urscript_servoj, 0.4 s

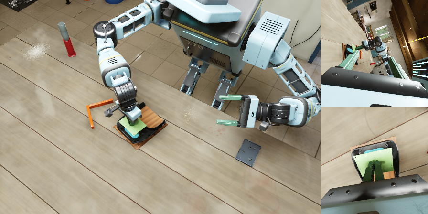R joints 120 21 -96 80 -88 84 71, 572 -95 84, -2 2 -100, -22 -98 -1, 6. L joints 23 55 16 133 119 -40 -166, 437 237 273, 50 -87 0, -45 -26 85, 86. Torso joints 357. Base. Camera 1036 376 1062, -49 -34 -80, -56 83 -1
servoj([2.0941, 0.3705, -1.6671, 1.4014, -1.5358, 1.4661, 1.2453]) # right
rq_move(241) # right
servoj([0.3962, 0.9608, 0.2853, 2.3160, 2.0786, -0.6983, -2.9043]) # left
rq_move(55) # left
set_torso([0.357])
set_base([0.000, 0.000, 0.0000])

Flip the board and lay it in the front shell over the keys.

servoj([2.0830, 0.3659, -1.6761, 1.3956, -1.5476, 1.4600, 1.2410]) # right
rq_move(244) # right
servoj([0.3972, 0.9615, 0.2849, 2.3156, 2.0793, -0.6992, -2.9041]) # left
set_base([0.000, 0.000, 0.0001])
